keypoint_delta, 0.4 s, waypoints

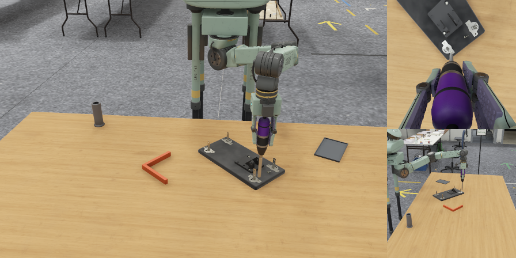R 214 596 981, 1 100 1, 100 -1 0, 36. Base. Camera 788, 0 50 87, 100 1 0

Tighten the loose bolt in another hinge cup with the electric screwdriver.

R500502501515500500485500500 B500500500
